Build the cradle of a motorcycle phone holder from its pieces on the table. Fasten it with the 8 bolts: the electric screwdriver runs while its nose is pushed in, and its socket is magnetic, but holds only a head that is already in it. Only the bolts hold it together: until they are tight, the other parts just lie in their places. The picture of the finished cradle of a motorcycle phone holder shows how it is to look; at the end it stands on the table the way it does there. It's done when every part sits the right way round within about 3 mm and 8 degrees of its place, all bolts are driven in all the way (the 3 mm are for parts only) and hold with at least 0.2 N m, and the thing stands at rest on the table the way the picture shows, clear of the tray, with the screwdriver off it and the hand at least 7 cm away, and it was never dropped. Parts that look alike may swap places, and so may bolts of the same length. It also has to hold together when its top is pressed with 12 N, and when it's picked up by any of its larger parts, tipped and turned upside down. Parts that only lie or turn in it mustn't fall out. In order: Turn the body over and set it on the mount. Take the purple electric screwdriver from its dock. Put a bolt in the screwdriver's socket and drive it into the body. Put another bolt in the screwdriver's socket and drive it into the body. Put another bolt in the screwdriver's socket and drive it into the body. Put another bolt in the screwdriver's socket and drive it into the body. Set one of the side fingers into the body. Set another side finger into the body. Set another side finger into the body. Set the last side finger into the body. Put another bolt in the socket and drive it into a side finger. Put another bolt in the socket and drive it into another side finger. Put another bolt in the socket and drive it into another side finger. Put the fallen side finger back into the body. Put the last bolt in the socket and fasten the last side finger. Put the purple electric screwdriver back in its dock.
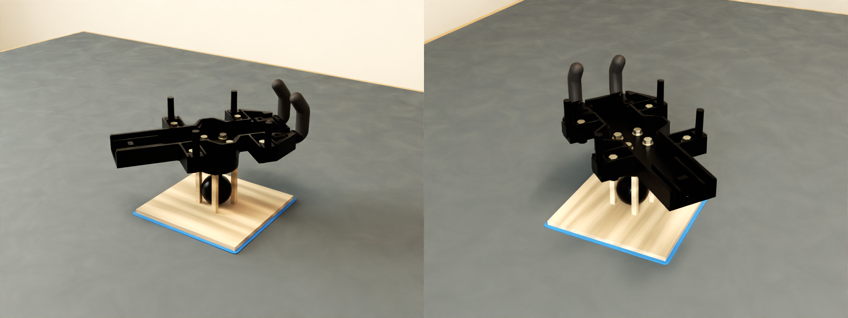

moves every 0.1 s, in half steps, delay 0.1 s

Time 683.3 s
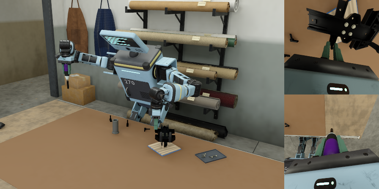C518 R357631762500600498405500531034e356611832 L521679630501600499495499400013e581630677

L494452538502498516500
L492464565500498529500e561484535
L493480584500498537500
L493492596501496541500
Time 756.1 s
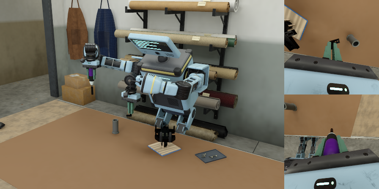C518 R411631727500600498405501531034e410611796 L484663647500600499416500554007e560623642

B500540500
B500540500
B500539500
B500539500
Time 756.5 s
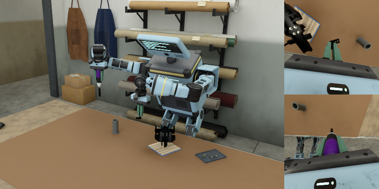C518 R426631717500600498405500531034e425611787 L499663637500600499416500554007e575623632

B500538500
B500537500
B500535500
B500534500
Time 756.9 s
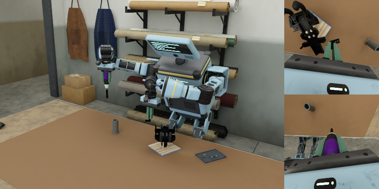C518 R440631708500600498405500531034e439611778 L513663628500600500416500554007e589623623

B499533500
B499532500
B500530500
B500528500
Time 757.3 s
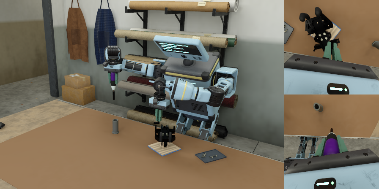C518 R452631700500600498405500531034e451611770 L525663620500600500416500554007e601623615

B500526501
B500524501
B500522500
B500520499
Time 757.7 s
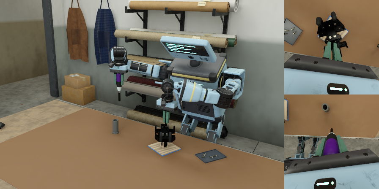C518 R462631694500600498405500530034e461611764 L535663614500600500415500553007e611623609

B500518500
B500515500
B500513500
B500511500
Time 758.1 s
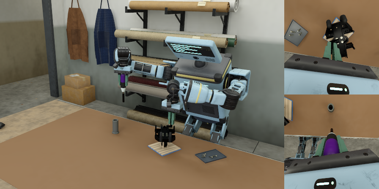C518 R469631690500600498405500531034e468611760 L542663610500600500416500554007e617623605

B500508500
B500505500
hold
hold
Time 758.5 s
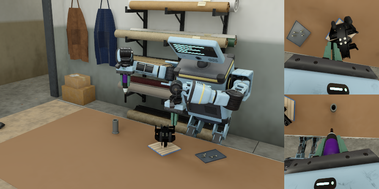C518 R472631688500600498405500531034e471611758 L545663608500600500416500554007e620623603

hold
hold
hold
hold
hold
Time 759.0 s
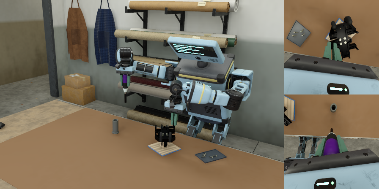C518 R472631688500600498405500531034e471611758 L545663608500600499416500554007e620623603

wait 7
L500502500
L506522501
L511544504
L511550502
L506544501
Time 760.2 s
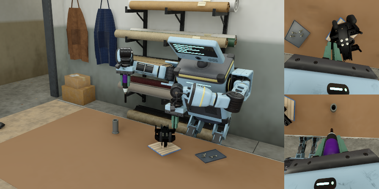C518 R472631688500600498405501531034e471611758 L546670608500600500416500554007e622626602

L502526500
hold
L500500500
hold
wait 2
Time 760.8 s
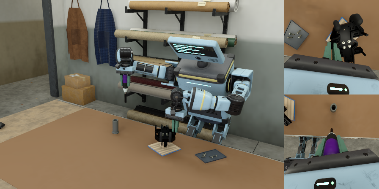C518 R472631688500600498405500531034e471611758 L547674608500600499416500554007e623629602

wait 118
L500502500
L502504500
L502508500
L501510498
L500510498
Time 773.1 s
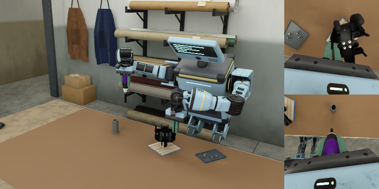C518 R472631688500600498405500531034e471611758 L547675608500600499416500554007e623630602

L500508500
L500508502
L500510502
L500500500500500500500
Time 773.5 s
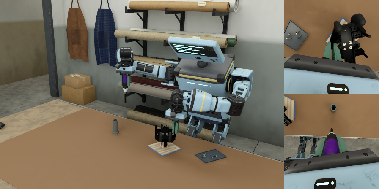C518 R472631688500600498405500531034e471611758 L547677608499600499416500554007e623631602

hold
hold
hold
hold
hold
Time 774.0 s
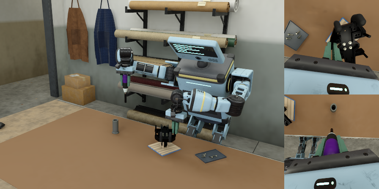C518 R472631688500600498405500531034e471611758 L547677608499600499416500554007e623631602

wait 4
L500492500
L500486500
L500488500
hold
hold
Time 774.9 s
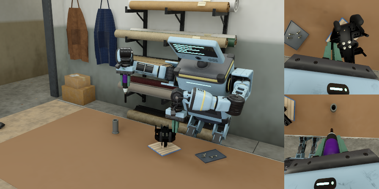C518 R472631688500600498405500531034e471611758 L547675608499600499416500553007e623630602

hold
hold
hold
hold
hold
hold
hold
hold
L500498500
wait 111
L500502502504502499500
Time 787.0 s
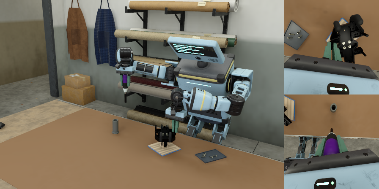C518 R472631688500600498405500531034e471611758 L547674608499600499416500554007e623630602

L500504502509502494500
L500508502510500491500
L498510500
L500512500502500500500
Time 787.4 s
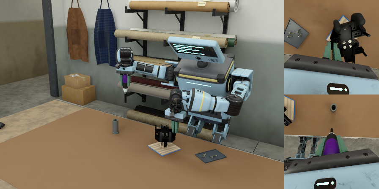C518 R471631688500600498405500531034e471611758 L547676608503600505416500554007e621630603

L502512500
L500510500
L498510500
L500510500
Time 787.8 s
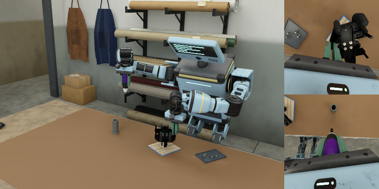C518 R472631688500600498405500531034e471611758 L546678608503600505416500554007e621632603

L500510500
L500508500
hold
hold
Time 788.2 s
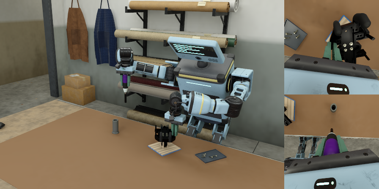C518 R472631688500600498405500531034e471611758 L546680608503600505416500554007e621633603

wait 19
L502502501500500500515
L502502501500500500507
L500500500
hold
hold
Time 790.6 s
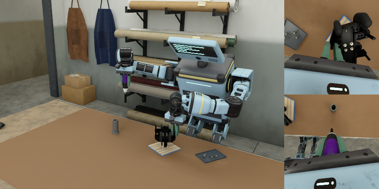C518 R472631688500600498405500531034e471611758 L547680608503600505416500554014e622633603

hold
L502488500
L504464499
L517450494500508500496
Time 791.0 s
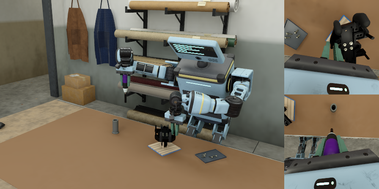C518 R472631688500600498405500531034e471611758 L547678608503600505416500554014e621633603

L545450481499522502500
L571462469499534504500
L590480463499542502500e589490467
L596496461499546502500
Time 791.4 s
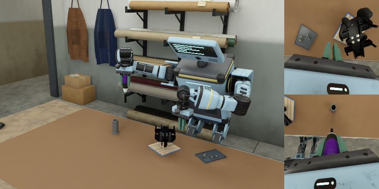C518 R472631688500600498405501531034e471611758 L558669604502600504428499569009e630629599

L595510460497548503500
L588530461499546502500
L573558469499538502500
L555580479498528500500e564532502
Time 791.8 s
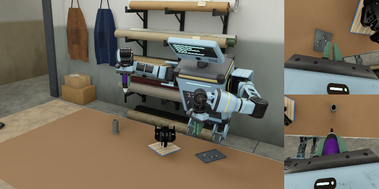C518 R472631688500600498405501531034e471612757 L578673595500600501455499589009e651630594

L542590486498522500500
L532584488500516500500
L524566490500512500500
L515538493
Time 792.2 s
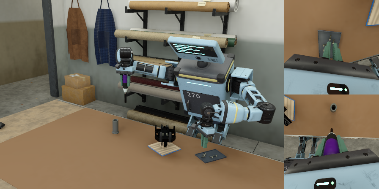C518 R472631688500600498405500531034e471611758 L586691592500600501470499595009e663638595

L508516498498502500500
hold
L498500500500500500500
hold
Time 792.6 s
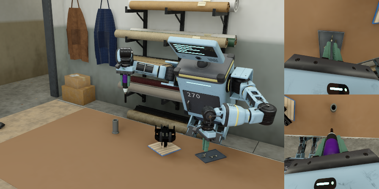C518 R472631688500600498405500531034e471611758 L588695592500600500471500596009e665640596

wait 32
L500502498
L491518496500502500500
L483534496
L485534497500502500500
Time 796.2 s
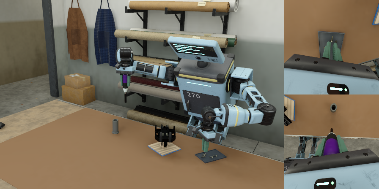C518 R472631688500600498405500531034e471611758 L587696591500600500472500596009e664641596

L491526498
L498516499
L500512498
L500510498
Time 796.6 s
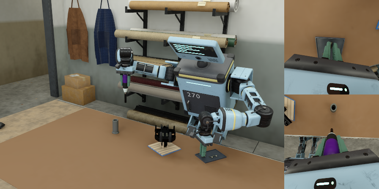C518 R472631688500600498405500531034e471611758 L584702591500600500473500596009e661644596

L500510500
L502508501
L502508501
L502506500
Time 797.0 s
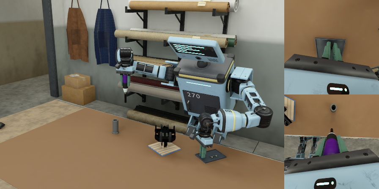C518 R472631688500600498405500531034e471611758 L584704591500600500473500596009e661645596

L500504500
L500502500
L500502500500500500491
hold
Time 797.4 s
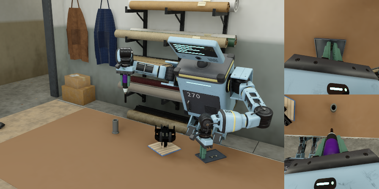C518 R472631688500600498405500531034e471611758 L584705591500600500473500596009e661645597

hold
hold
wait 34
R501498498 L500498500
R519498485 L500478500
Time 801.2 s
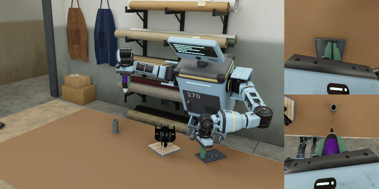C518 R472631688500600498405500531034e471611758 L585705591500600500473500596004e661645597

R540498468 L500454498500496502500
R558498450 L499446502504478507500e511474495
R572500438e501476440 L496452509509456512500
R582500436e504468437 L491466512512442518500
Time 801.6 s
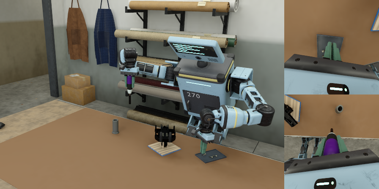C518 R481631680500600498405500531034e470610751 L584696591496600502462497592004e663642596

R584500438 L489480513517434519500
R582500436e510474428 L487484513521430518500
R579504435 L489490515524430517500
R579500433 L487488515527432518500
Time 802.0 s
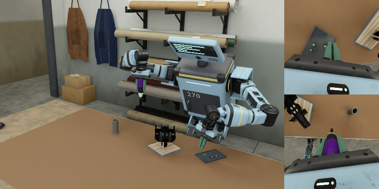C518 R499632666500600498405500531034e472604736 L582691594480598509424479561004e668643597

R579502433e526480418 L487488515529434518500
R579504435 L487486515533434517500e530512507
R582504436 L487484515537436516500
R583504434 L485482516540440515500
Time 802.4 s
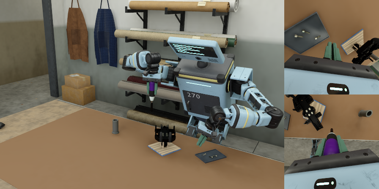C518 R516633651500600498405500531034e477600718 L579688597462591516409460511004e675646598

R583506432 L488484517544442514500
R581502434e554484422 L488482517549444515500
R582498436 L486480520551446517500
R580496438 L484478520553450517500
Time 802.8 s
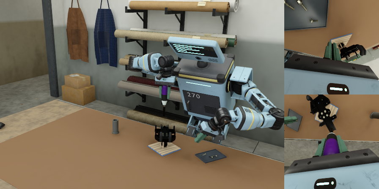C518 R535634637500600498405500531034e488597700 L576685601443578525421456458004e682649601

R578498437 L486476520557456518500
R575498433 L484474520560462519500e529516518
R577500433 L484472520563466523500
R579502435 L483468524562472527500
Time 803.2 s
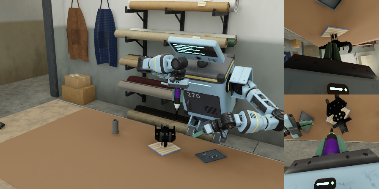C518 R552634623500600498405500531034e503595685 L572679606424557533446474420004e688653605

R576504439 L484466526559480532500
R561502451 L485468522546488530500
R539500466 L487476515531494526500
R519498483498500500500 L492486510514498517500
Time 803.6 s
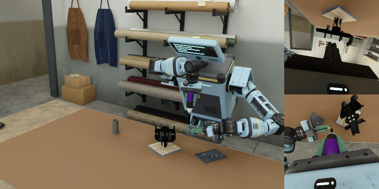C518 R567635611500600498405500531034e521596674 L569672610411525538461499408004e692661611

hold
hold
hold
hold
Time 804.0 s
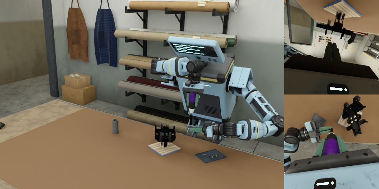C518 R568635610499600498405500531034e524596672 L568671611409519538461500408004e692665613

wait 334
R503502503
R506504507
R505504505
R502504501
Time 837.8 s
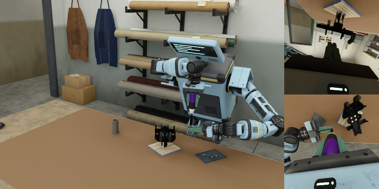C518 R569636610499600498405500531034e523596672 L568671611410519538461500408004e692665613

R500506502
R500508502
R500510500
R500508500e499498502
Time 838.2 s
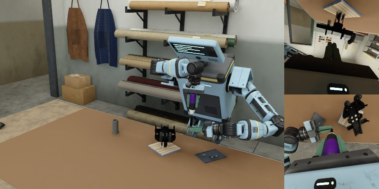C518 R569637611499600498405500531034e523597672 L568671611410519538461500408004e692665613

R500504500
hold
hold
hold
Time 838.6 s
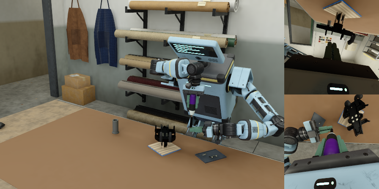C518 R569638611500600498405500531034e523596672 L568672611410519538461500408004e692665613

hold
L500496500
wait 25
L500498500500500502514
R500498500
R502496500
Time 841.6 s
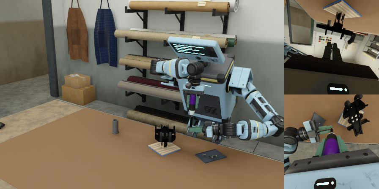C518 R569638611499600498405500531034e523596672 L568671611409519538461500408015e692665613

R502492500
L506502499
L524496488500500498500e521484501
R497494503 L541498480498500492495
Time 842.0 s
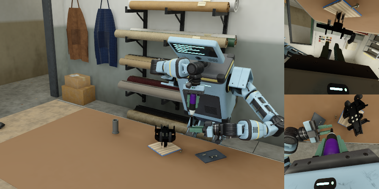C518 R569637611499600498405500531034e523596672 L569671611409518538461500408018e692665613

R486480509 L544512476493500477500
R470470521 L536528477490498457500
R445474537 L525538482489496443500
R427488550 L515542484489492435500
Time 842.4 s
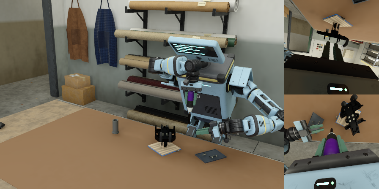C518 R565634614499600497405500530034e520594674 L578675606416540536463504407013e697656611

R420508553 L512542483491486432500
R425526550 L514542482493480434500
R438538541 L516540482495476435500
R455540529e456518533 L516538480494472438500e436474470
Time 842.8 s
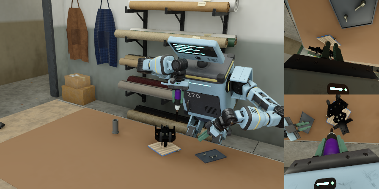C518 R548637625500600497405501531034e503596684 L581684602442578524478514403013e690647604

R479538515 L516534482492468438500
R495530505 L515530484490466441500
R500520502 L515528484487464445500
R500512500 L513524487487464454500
